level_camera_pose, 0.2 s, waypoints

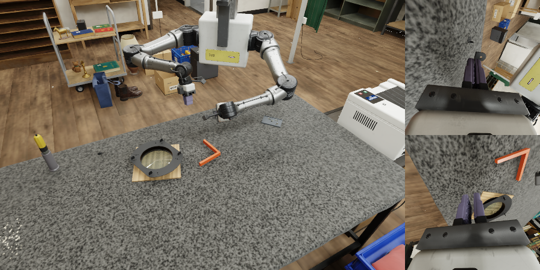R -73 758 1169, 12 96 -25, 56 -28 -78, 9. L 94 817 1144, -19 65 74, -11 -76 64, 1. Base. Camera 942, 0 65 76, 100 0 0
R482690542512596475556472422009 L523704536481565574489424564001 B500500500

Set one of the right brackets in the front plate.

R491690541512594469543467416010 L519702535478552582488415551005
